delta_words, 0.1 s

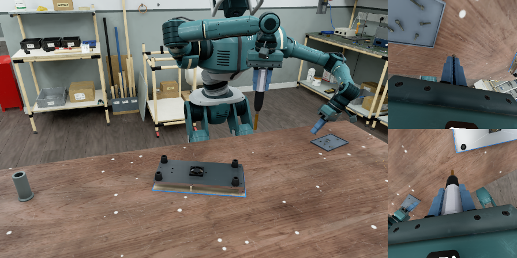R 232 327 938, -1 100 0, -100 -1 6, 29. L 527 580 1095, -48 88 2, -69 -37 -62, 2. Base. Camera 656, 0 47 89, 100 -1 0

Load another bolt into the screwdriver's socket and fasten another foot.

R right 37 down 1 away 31 tipaway 0 close 29 L left 36 up 9 near 16 tipnear 11 cw 17 tipleft 9 open 2
